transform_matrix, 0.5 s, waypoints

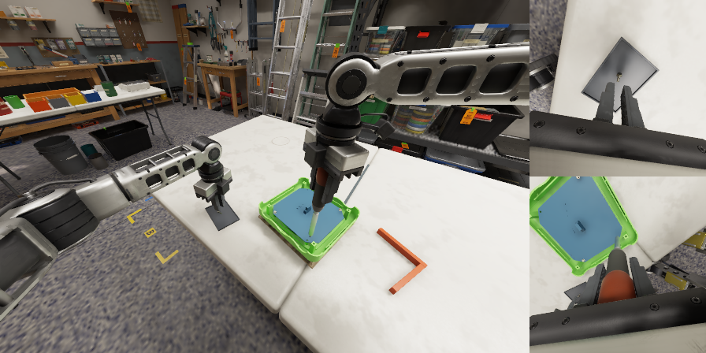R 388 -156 229, 0 -1 -100, -97 -25 0, 35. L 541 99 47, 0 0 -100, 82 -57 0, 11. Base. Head -6 38. Camera 126 -9 483, 78 -8 -62, -10 -99 0
right matrix: 0.255 -0.967 0.000 0.388 -0.967 -0.255 -0.007 -0.156 0.007 0.002 -1.000 0.229; gripper: 0.035
left matrix: 0.573 0.819 0.003 0.541 0.819 -0.573 -0.001 0.099 0.001 0.003 -1.000 0.047; gripper: 0.011
base: 0.000 0.000 0.000
head: -0.104 0.664

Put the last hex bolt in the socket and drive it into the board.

right matrix: 0.255 -0.967 0.001 0.388 -0.967 -0.255 -0.007 -0.153 0.007 0.001 -1.000 0.224; gripper: 0.000
left matrix: 0.570 0.822 0.003 0.541 0.822 -0.570 -0.001 0.099 0.001 0.003 -1.000 0.039
head: -0.105 0.664
